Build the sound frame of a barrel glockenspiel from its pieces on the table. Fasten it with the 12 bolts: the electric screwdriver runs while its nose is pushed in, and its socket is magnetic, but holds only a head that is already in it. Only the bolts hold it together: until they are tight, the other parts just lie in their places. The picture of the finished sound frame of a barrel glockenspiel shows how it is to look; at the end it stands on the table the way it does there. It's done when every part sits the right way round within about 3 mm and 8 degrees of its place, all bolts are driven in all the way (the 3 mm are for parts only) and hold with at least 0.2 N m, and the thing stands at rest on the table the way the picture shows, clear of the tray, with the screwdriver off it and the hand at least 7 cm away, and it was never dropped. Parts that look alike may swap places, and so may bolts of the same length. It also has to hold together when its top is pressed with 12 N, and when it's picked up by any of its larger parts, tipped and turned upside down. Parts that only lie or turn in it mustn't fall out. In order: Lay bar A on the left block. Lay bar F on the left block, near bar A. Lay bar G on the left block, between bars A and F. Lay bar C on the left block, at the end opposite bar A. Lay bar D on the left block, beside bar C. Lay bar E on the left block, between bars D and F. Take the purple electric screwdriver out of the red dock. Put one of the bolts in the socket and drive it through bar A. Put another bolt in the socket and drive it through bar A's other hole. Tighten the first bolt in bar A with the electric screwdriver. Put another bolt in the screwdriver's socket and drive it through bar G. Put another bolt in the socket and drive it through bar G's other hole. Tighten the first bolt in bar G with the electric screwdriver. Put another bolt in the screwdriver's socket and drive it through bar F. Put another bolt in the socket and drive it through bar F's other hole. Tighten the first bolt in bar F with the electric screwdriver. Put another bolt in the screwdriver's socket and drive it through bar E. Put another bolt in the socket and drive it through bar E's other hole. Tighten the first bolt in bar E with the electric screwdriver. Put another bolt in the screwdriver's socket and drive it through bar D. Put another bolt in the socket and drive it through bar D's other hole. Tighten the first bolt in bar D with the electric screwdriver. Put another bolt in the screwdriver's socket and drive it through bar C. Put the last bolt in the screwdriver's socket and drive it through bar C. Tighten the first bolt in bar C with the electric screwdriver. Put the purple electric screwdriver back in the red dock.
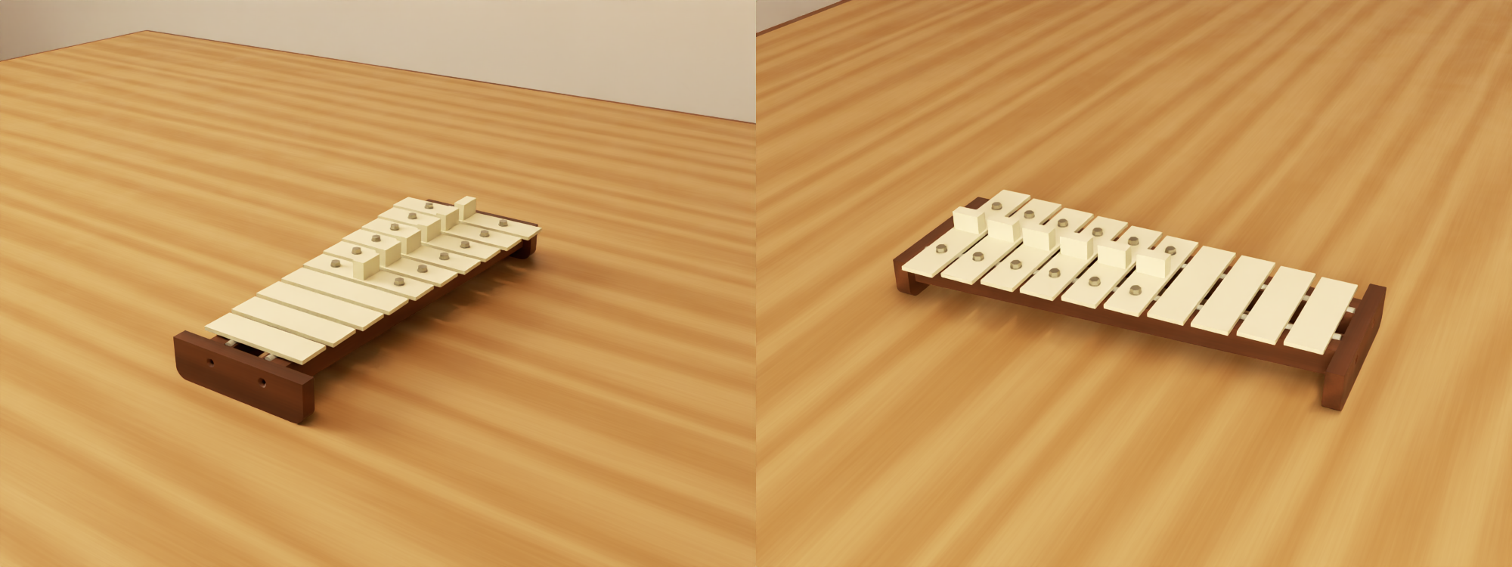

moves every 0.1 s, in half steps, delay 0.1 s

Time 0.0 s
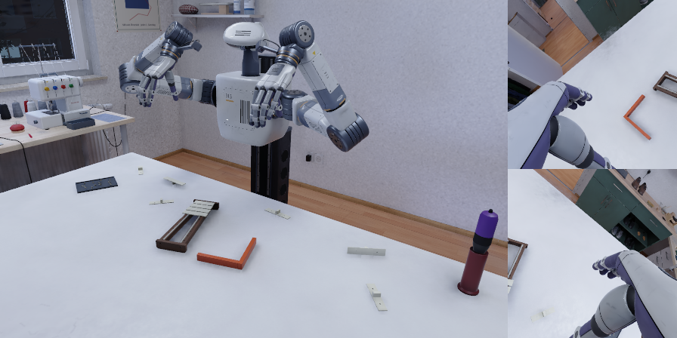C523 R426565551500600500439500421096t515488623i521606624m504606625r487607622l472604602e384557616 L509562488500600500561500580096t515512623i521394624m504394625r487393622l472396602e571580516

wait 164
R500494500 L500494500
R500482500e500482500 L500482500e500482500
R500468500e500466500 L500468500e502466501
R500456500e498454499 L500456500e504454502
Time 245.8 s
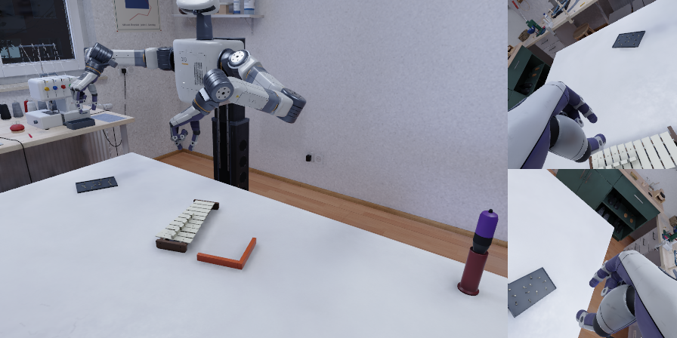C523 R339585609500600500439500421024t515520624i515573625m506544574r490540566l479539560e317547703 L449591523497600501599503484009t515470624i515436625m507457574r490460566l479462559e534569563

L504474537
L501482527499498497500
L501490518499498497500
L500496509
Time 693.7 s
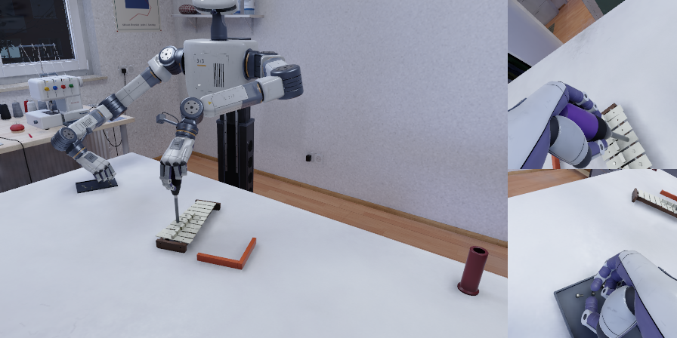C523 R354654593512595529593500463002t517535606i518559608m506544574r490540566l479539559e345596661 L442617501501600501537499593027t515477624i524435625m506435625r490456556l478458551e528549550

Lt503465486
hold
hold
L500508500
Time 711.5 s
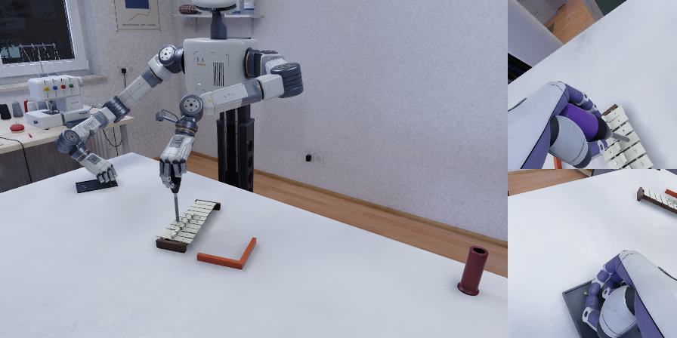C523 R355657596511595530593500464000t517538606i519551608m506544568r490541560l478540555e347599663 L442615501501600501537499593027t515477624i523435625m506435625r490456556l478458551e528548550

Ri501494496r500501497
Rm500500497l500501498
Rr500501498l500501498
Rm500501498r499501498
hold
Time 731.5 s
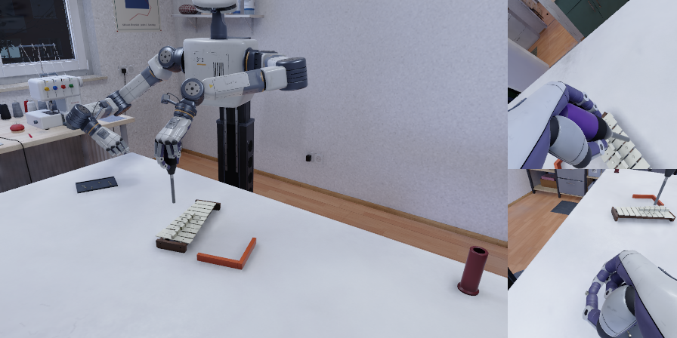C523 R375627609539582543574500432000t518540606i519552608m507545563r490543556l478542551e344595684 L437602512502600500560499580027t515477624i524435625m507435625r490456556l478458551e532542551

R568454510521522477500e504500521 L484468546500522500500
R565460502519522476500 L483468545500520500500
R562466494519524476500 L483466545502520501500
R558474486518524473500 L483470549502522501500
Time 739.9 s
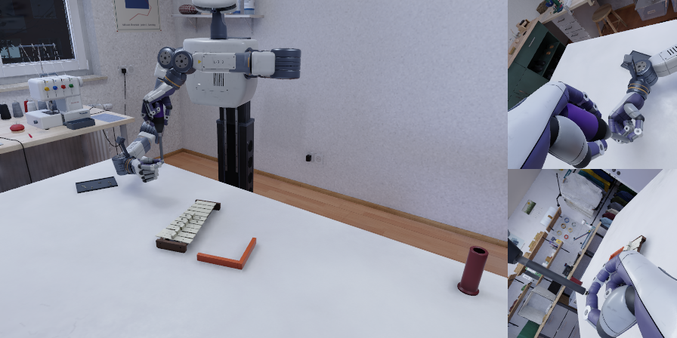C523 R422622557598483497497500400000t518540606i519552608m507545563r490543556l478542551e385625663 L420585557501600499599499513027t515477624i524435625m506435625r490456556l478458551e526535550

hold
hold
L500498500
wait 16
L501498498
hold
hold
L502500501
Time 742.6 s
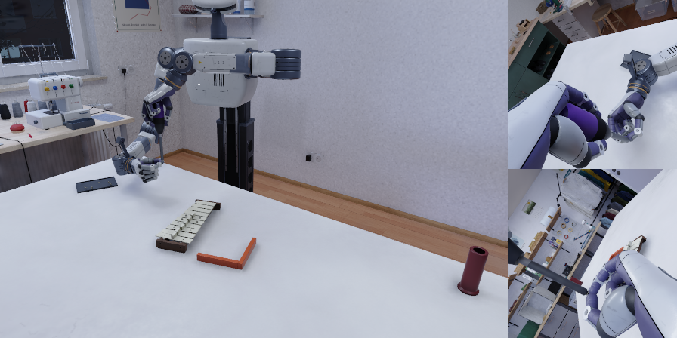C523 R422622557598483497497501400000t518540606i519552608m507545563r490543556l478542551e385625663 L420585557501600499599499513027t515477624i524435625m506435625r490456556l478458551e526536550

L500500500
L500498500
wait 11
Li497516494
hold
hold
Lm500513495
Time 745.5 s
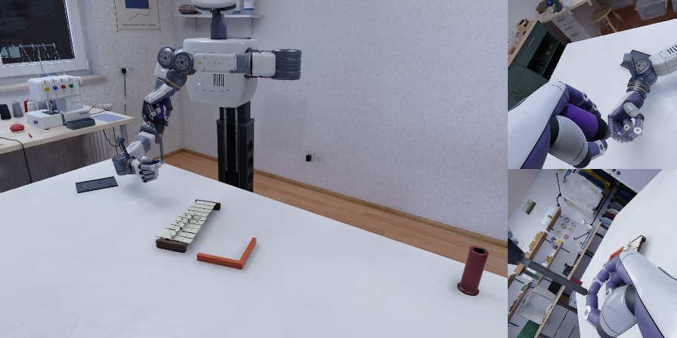C523 R422622556598483497497501400000t518540606i519552608m507545563r490543556l478542551e385625663 L420585557501600499599499513027t515477624i523435625m506435625r490456556l478458551e526536550

L498498504500496500500
L497498503500492500500
L496498500500490500500
L496498498500488500500
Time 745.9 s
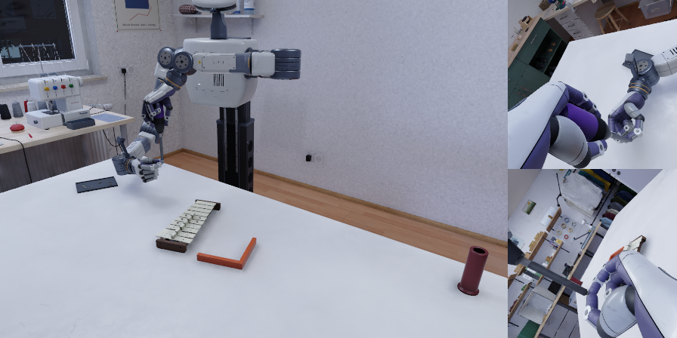C523 R422622557598483497497500400000t518540606i519552608m507545563r490543556l478542551e385625663 L420585557501600499598499518027t514477624i523435625m506435625r490456556l478458551e525535550

L499498497500482500500
L502500496500478500500
L501498498499474502500i498516495
L503498499499470502500
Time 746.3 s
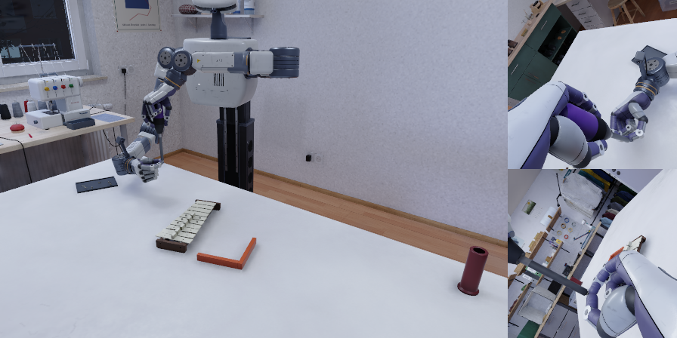C523 R422622556598483497497501400000t518540606i519552608m507545563r490543556l478542551e385625663 L420585556501600500594499533027t515477624i523435625m506435625r490456556l478458551e524534550

L502498501498466499500
L500500500498464499500
L499500502498466499500
L500500500500470500500e482488501
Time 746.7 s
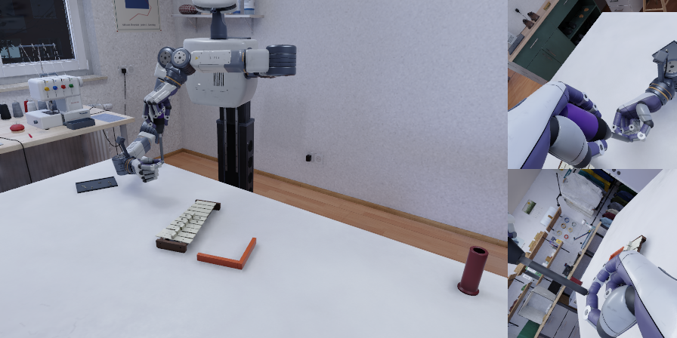C523 R422622557598483497497500400000t518540606i519552608m507545563r490543556l478542551e385625663 L420586557502600500583499556027t515477624i523435625m506435625r490456556l478458551e521533550

L500498500499478502500
L502498501498486499500
L502498501498492499500
hold
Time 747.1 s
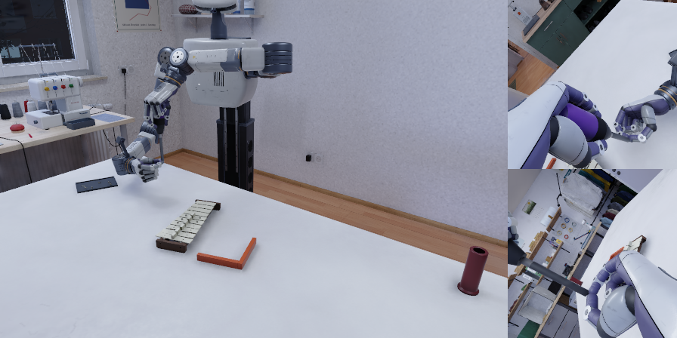C523 R422622557598483497497500400000t518540606i519552608m507545563r490543556l478542551e385625663 L420586557501600500575499566027t515477624i523435625m506435625r490456556l478458551e519531550

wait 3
Lm499514494
Rt502517489i504484488
Rt502512492i503488491
Rt501509495i502491494
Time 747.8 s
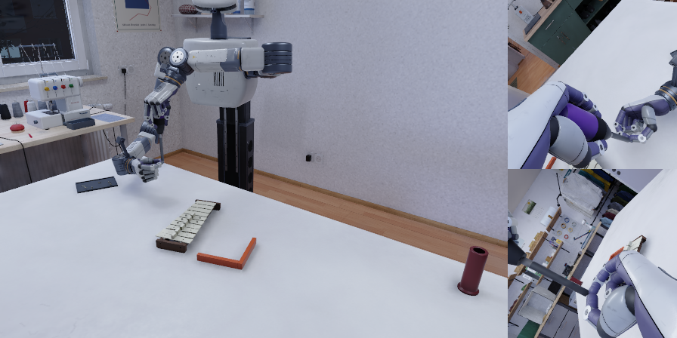C523 R422622556598483497497500400000t518540606i519552608m507545563r490543556l478542551e385625663 L420586557501600500575499566027t515477624i523435625m506435625r490456556l478458551e519531550

Rt501506496i502493496
Rt500505497i501495497
Rt500503498
R499502502t500502498i499497497m500500501r500499501l501500501 L500498500
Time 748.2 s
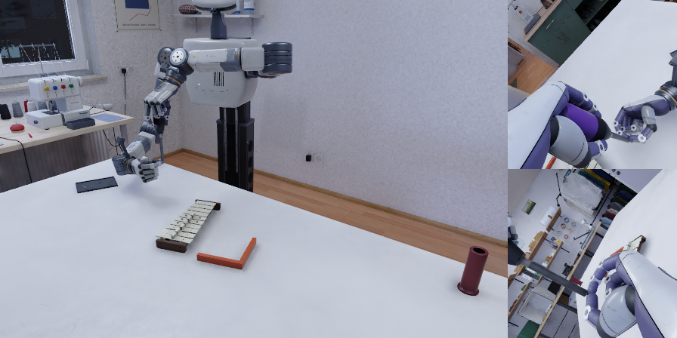C523 R422622556598483497497501400000t517540606i520552608m507545563r490543556l478542551e385625663 L420586557501600500575499566027t515477624i523435625m505435625r490456556l478458551e519531550

R500506500t501502499i500497498m500499503r500499502l501499502 Li498516494
R502510501t500502499m499499504r500499503l501499503
R502512501t500501499i500498499m499499504r500499504l501499503
R500514500m500500504l501499503
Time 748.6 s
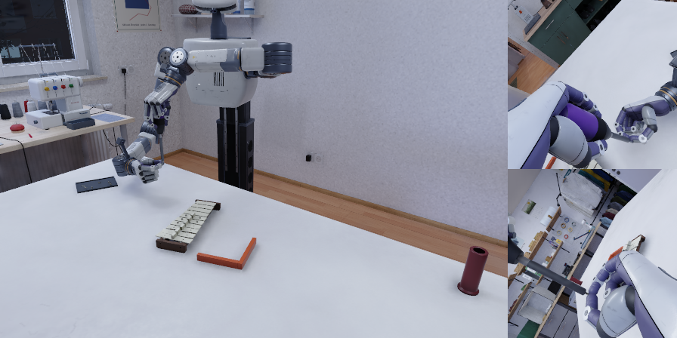C523 R423624557598483497497500400000t517540606i519551608m506544566r490542559l479540554e386625663 L420586556501600500575499566027t515477624i524436625m505435625r490456556l478458551e519531550

R500512500r500499503
R500510500m500500503r500499502l500500502
R499506502r500499502l500500502
Rm500500502
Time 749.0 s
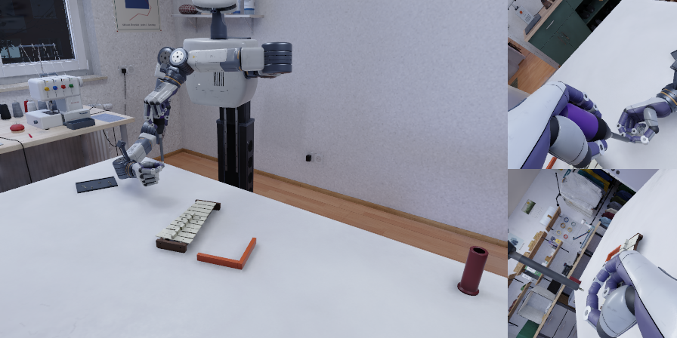C523 R422626556598483497497500400000t518540606i519551608m506544570r490541562l479540556e387625663 L420586556501600500575499566027t515477624i524436625m505435625r490456556l478458551e519531550

Rr500500501
Rr500500501
Rm500500501
Rt500501500
R500500500l500500501
hold
hold
R500500500
hold
Rm500500501
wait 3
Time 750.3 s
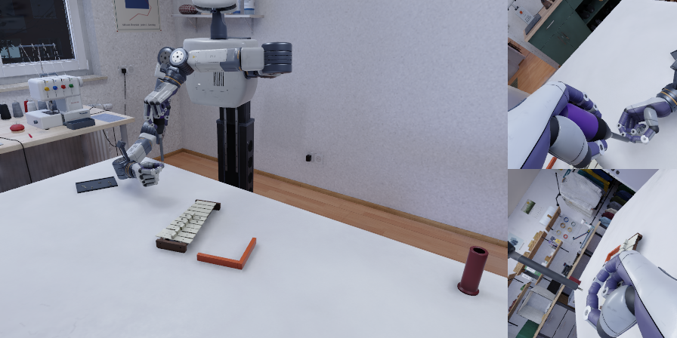C523 R422626557598483497497500400000t518540606i519551607m507543572r490541564l479540558e387625662 L420586556501600499575499566027t515477624i524436625m505435625r490456556l478458551e519531550

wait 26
R495500502t500502499i500498499r500500501 L502498496500498500500
R473498508501494503500t501508496i501492496m500500499r500500499l500500499 L509496484500494500500
R453498512500488504500t502514491i503487491m500500497r500500497l500500498 L521498468500490500500
R463498514499482508500t503519488i503484488 L530504447500488500500
R485500515499476513500t502516490i501488490m500500497r500500497l501501498 L539512430500484500500
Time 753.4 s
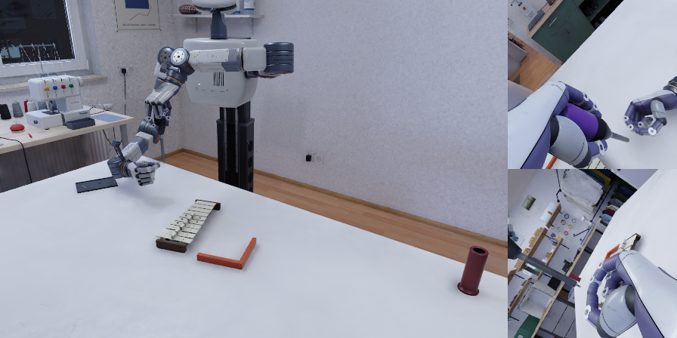C523 R416626559599485502503501400000t517541606i521549607m507544570r490541562l479540557e381623661 L423586552501600500572499570027t515477624i524436625m505435625r490456556l478458551e523532550

R496500518498470514500t503515491i502488491m500500497r500500497l501501498 L548518416500482500500e547510503
R496500520498466514500t503513492i502490492m500500497l501501498 L552522411500482500500
R492500523495466515500i502489492m500500497r500501498l500500498 L551524409500484500500
R490502524495466515500t503512493i502490493m500500497r499501498l500500498 L547526412500484500500
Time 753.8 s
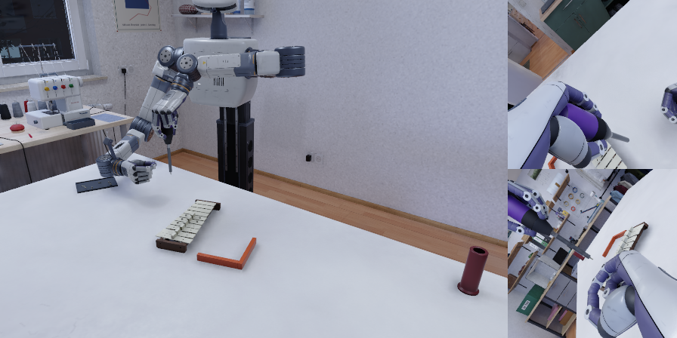C523 R414626563597495525525501403000t517542606i520550608m507544567r490541559l479541554e374618653 L434590534502600500562499578027t515477624i524436625m505435625r490456556l478458551e533536551

R489500526495466515500m500501498 L547526412500484500500e531514505
R489500526494466515500t503513492i502489492r499501499 L549528412500482500500
R488500527492466514500t503512493i502490493m500501501r500501500 L549532412499482502500
R488500527492466514500m500500501r500501501 L550538417498484499500
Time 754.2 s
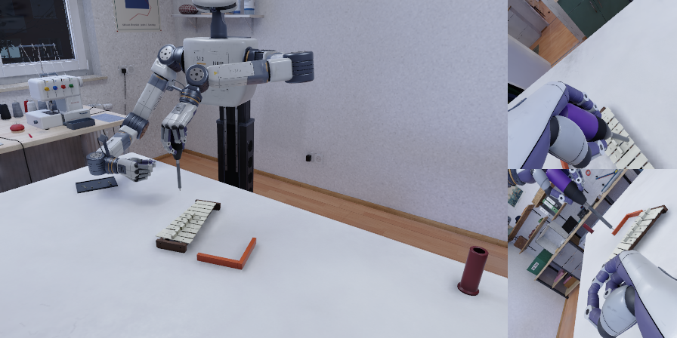C523 R412627570588507548548500412000t517542606i520550608m507544564r490542557l479541553e370612646 L444597514501600501552498586027t515477624i524436625m505435625r490456556l478458551e538540552

R485500524492464514500t502508495i501494495m500499503r500500502l501500502 L543538427498484499500
R483502523490464513500t502501498i500501498m499500506r500500504l501499504 L533536440500486500500e500514500
R483502523489466510500t501497500i499506500m499500506r500499503l500499503 L524532456500488500500
R482502525489466510500t500496500m500500506r500497504l501498503e489474469 L516524468497490501500i497516494
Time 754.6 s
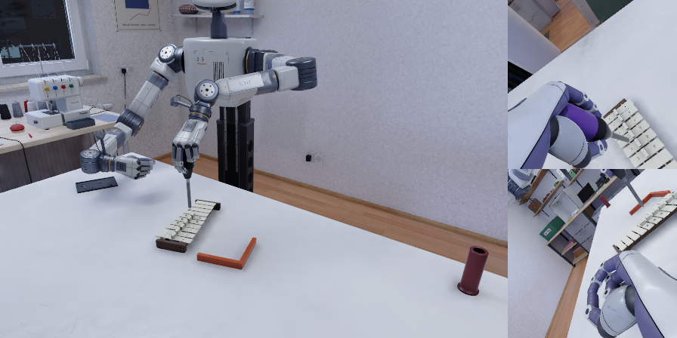C523 R408628576571519567569501427000t517542606i520551607m506544569r490542560l479540555e368608639 L453606499502600501542498591027t515477624i524436625m505435625r490456556l478458551e539544552

R482500525487466510500m500499504r500498504l500499503e486462468 L510520482497492501500
R481502524487466510500m500500502r500499504e482464470 L508516492
R481502522487466510500m500500501r500500502e483468473 L503508497500498500500t502465487m501513494
R480502520487466510500t500499500i499501500r500501501l500500501e487468475 L502502501
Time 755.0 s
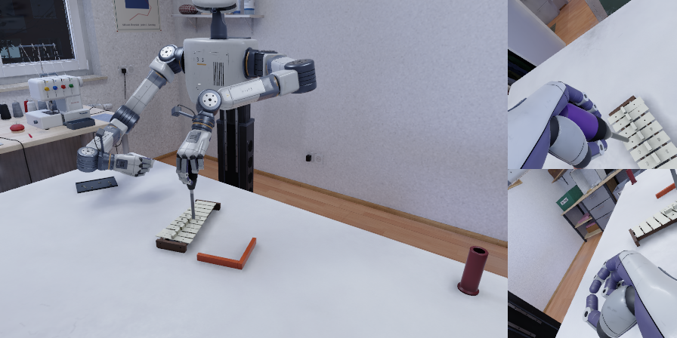C523 R403629582551530581585500447000t517538606i519556608m506544574r490540565l479539558e364600632 L455610496501600500538499593027t514477624i523435625m505435625r490456556l478458551e539546552

R480502520486466507500l500500501e489466475 L499498502
R480502520484466506500i500501500e485466478
R480504520485466504500e481460479 Lm499513495
R477504518485466504500e479456478 Lt503465487
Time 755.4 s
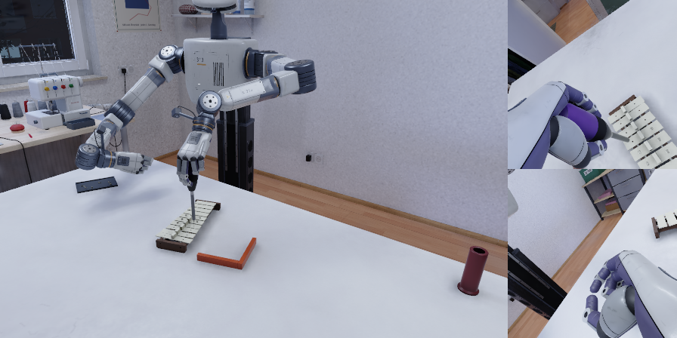C523 R398630586527541587595500470000t517537606i519557608m506544574r490540566l479539559e361593627 L455611496501600501538499593027t514477624i523435625m507435625r490456556l478458551e538546552

R475504517485466504500e481454479
R475502517484466502500e484458482
R475504517484466502500e488462484
R476506516485468500500e490466487
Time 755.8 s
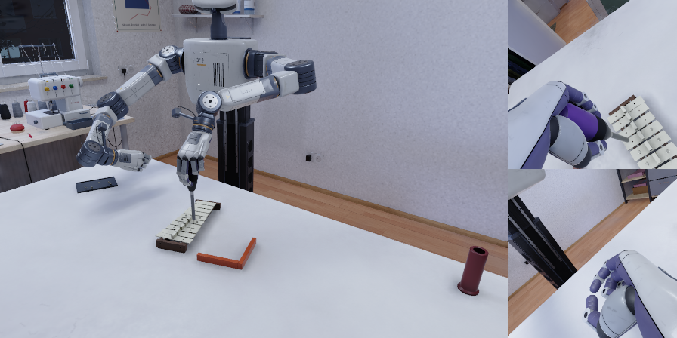C523 R391631590504552586600500495000t517537606i519557608m506544574r490540566l479539559e358584623 L455611496501600501538499593027t514477624i523435625m506435625r490456556l478458551e538546552

R474506515485466500500e491470490
R475506513486466498500e491474492
R474506510484466497500 Lm500514494
R472506509484466497500t500499500i499501500e493478497
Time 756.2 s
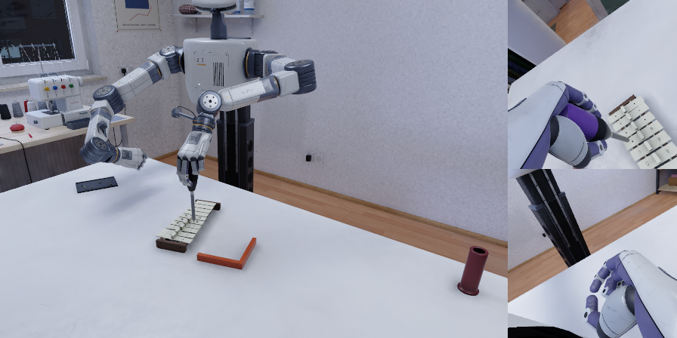C523 R385633593484561578598500520000t517537606i519557608m506544574r490540566l479539559e356579622 L455611496501600501538499593027t514477624i523435625m506435625r490456556l478458551e539546552

R470506509485466495500
R470506509485468494500i500501500e490474498
R468508508485468494500e486470496
R467508505487466494500e486468496
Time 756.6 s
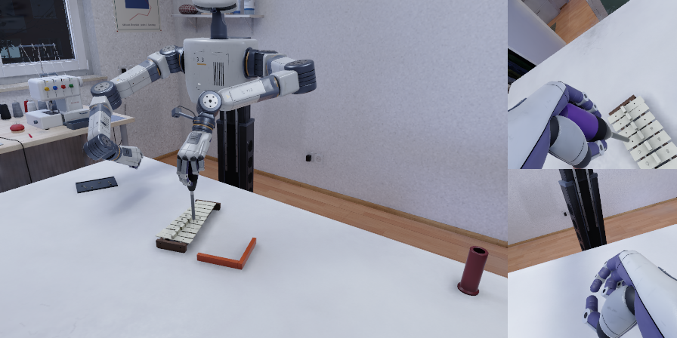C523 R378635594469570564590500543000t517537606i518558608m506544574r490540566l479539559e353573621 L455611496501600501538499593027t514477624i523435625m507435625r490456556l478458551e538545552

R469510506486466492500e489470495
R470510504487466490500e490468498
R468510503487466490500e490468498
R466512503489468491500t501499500e491474500
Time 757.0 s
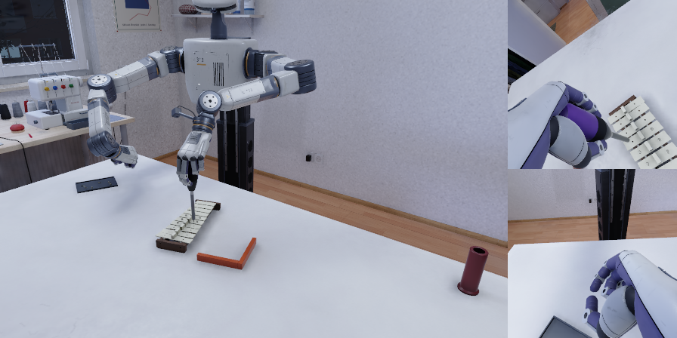C523 R370638594459578547576500565000t517537606i519558608m506544574r490540566l479539559e351566621 L455610496501600501538499593027t514477624i523435625m507435625r490456556l478458551e538546552

R465512500490468489500 Lt504465487
R468514499490466487500t500499500
R470516500490466487500
R469516495490466487500
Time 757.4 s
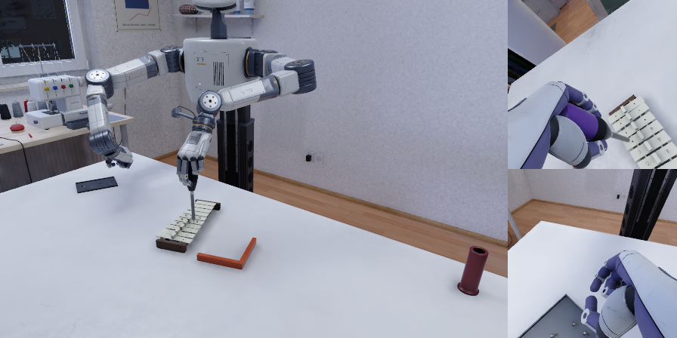C523 R363641593457585531558500582000t518536606i519558608m506544574r490540566l479539559e349564623 L455611496501600501538499593027t515477624i523435625m507435625r490456556l478458551e538545552

R470516493492466488500
R472518494493466486500e493492506
R472522494493466486500
R474522495495468487500
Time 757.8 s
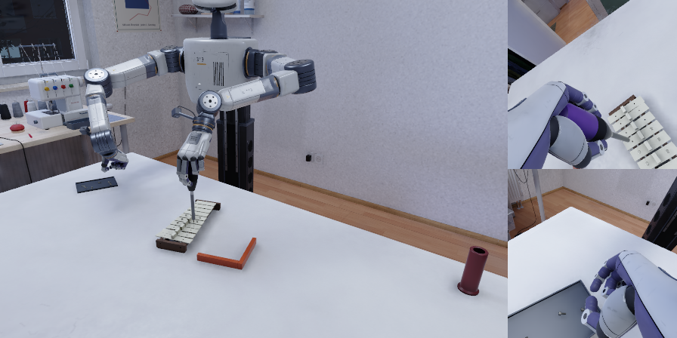C523 R357645591460590515535500594000t517536606i519558608m506544574r490540566l479539559e347563624 L455610496501600501538499593027t515477624i523435625m507435625r490456556l478458551e538545552

R479524497497472488500
R484522497499476488500
R490520498498480490500
R494518499499484493500
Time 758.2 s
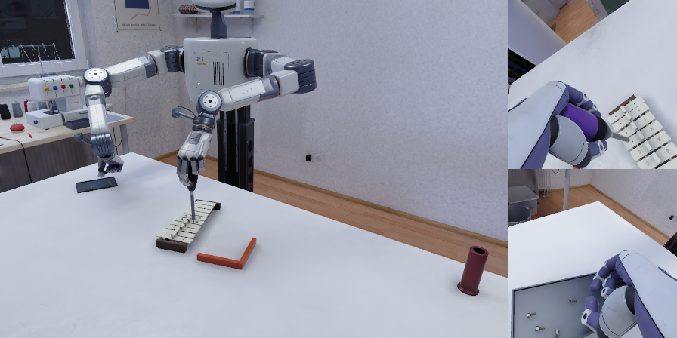C523 R353650590466594506516500599000t517536606i519558608m506544574r490540566l479539559e346564626 L455611496501600501538499593027t515477624i523435625m507435625r490456556l478458551e538545552

R496516500 Lm499514494
R497516501
R500510500500498500500
R500504500
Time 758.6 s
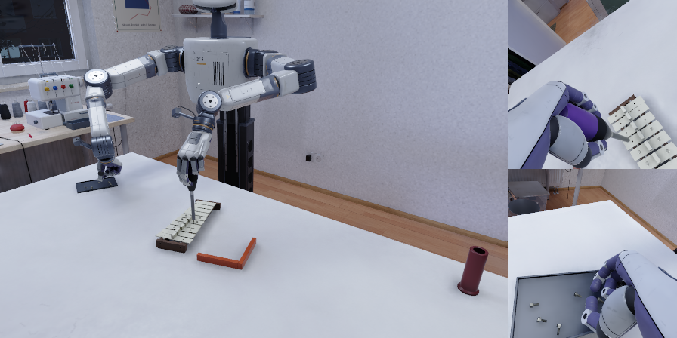C523 R352654590468595504510500599000t517536606i519558608m506544574r490540566l479539559e347566626 L455611496501600501538499593027t515477624i523435625m507435625r490456556l478458551e538545552

hold
hold
hold
R500500500
hold
hold
Lm499514494
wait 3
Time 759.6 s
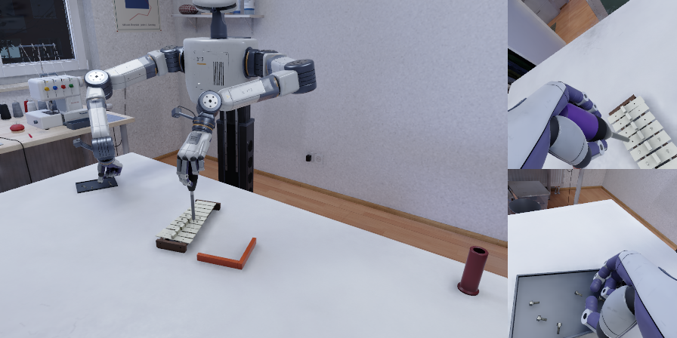C523 R352654590468595503510500600000t517536606i519558608m506544574r490540566l479539559e347566625 L455611496501600501538499593027t515477624i523435625m507435625r490456556l478458551e538545552

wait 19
L499500502
L500504504
L498508504
L498510504
L499508502
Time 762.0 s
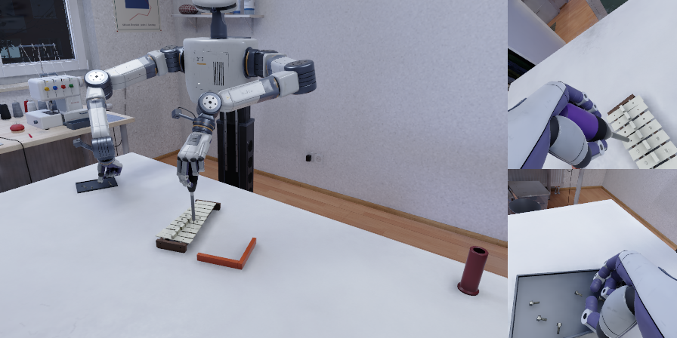C523 R352654590468595503510500600000t517536606i519558608m506544574r490540566l479539559e347566625 L455612496501600501538499593027t515477624i523435625m507435625r490456556l478458551e538546552

L499508502i498515495
L500506500
hold
L500500500
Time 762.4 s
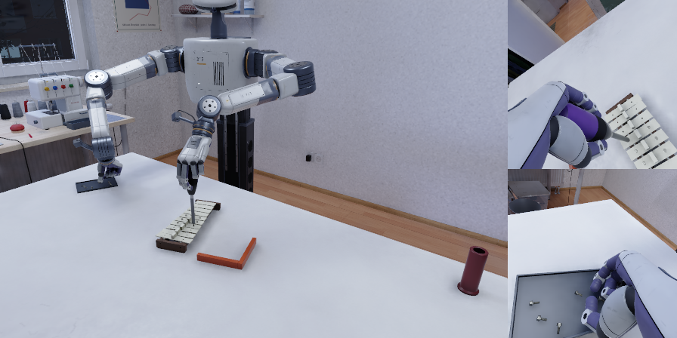C523 R352654590468595503510500600000t517536606i519558608m506544574r490540566l479539559e347566625 L455614496501600501538499593027t515477624i524435625m507435625r490456556l478458551e538547552

L499500502
hold
hold
hold
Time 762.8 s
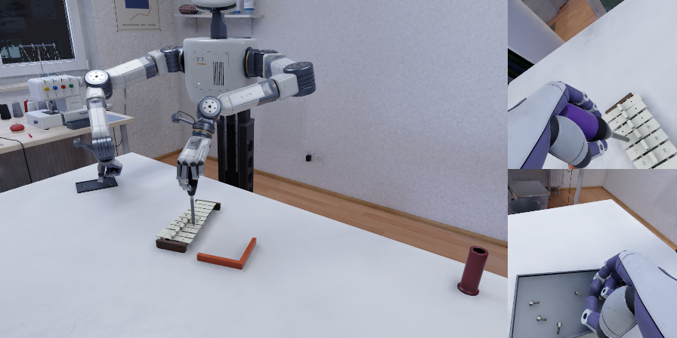C523 R352654590468595503510500600000t517536606i519558608m506544574r490540566l479539559e347566625 L455615496501600501538499593027t515477624i524435625m507435625r490456556l478458551e538547552

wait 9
L502498501
L502500501
L501502503
Lt504465487
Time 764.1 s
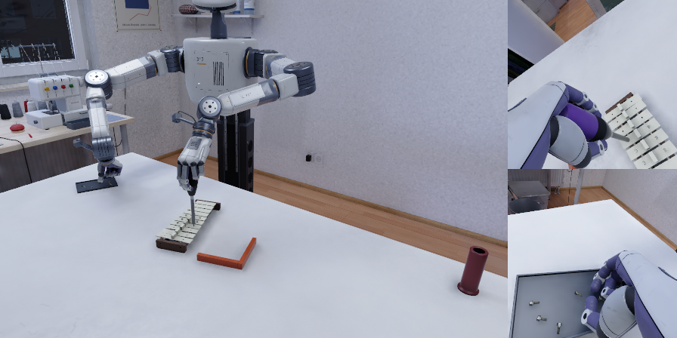C523 R352654590468595503510500600000t517536606i519558608m506544574r490540566l479539559e347566625 L455615497501600501538499593027t515477624i524435625m507435625r490456556l478458551e538547552

L502500501
L500500500
hold
L499500502
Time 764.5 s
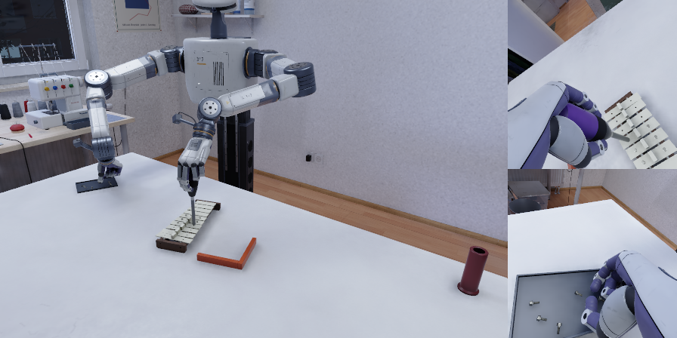C523 R352654590468595503510500600000t517536606i519558608m506544574r490540566l479539559e347566625 L455615497501600501538499593027t515477624i524435625m507435625r490456556l478458551e538548552

hold
hold
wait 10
L501500503
L502500505
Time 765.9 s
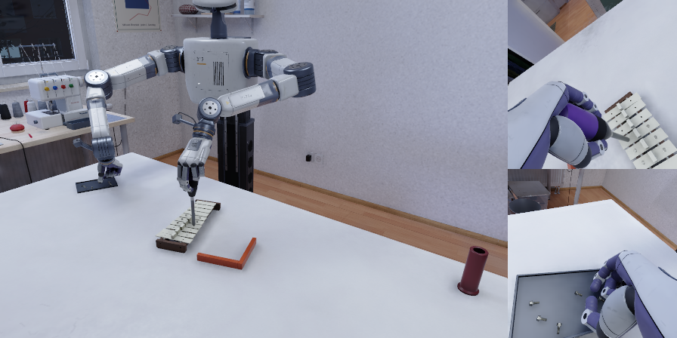C523 R352654590468595503510500600000t517536606i519558608m506544574r490540566l479539559e347566625 L455616497501600500538499593027t515477624i524435625m507435625r490456556l478458551e538548552

L503500508
L504500506
hold
Li498516494
